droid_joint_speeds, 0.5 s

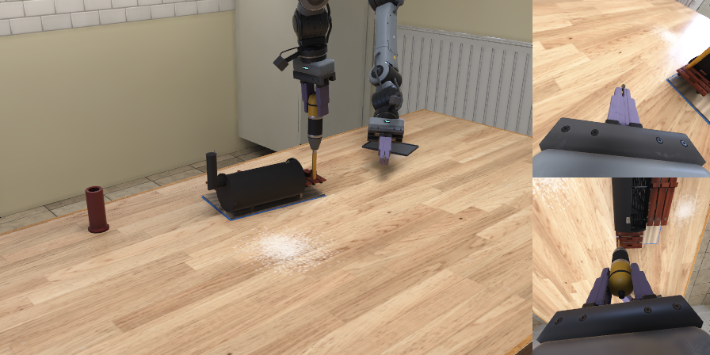R joints 79 36 -120 103 -50 -14 63, 392 -167 233, 0 11 -99, -100 0 0, 35. L joints 19 24 -77 59 8 10 -141, 436 46 65, 55 -65 -53, -75 -66 4, 2. Torso joints 664. Base. Camera 1435 -1183 647, -71 59 -38, 64 77 -1

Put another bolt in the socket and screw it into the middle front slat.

[-0.01, 0.00, 0.00, 0.00, 0.00, 0.00, 0.00, 1.00, 0.09, -0.30, 0.02, -0.45, 0.08, 0.30, -0.05, 1.00, 0.000, 0.000, 0.000, 0.000]
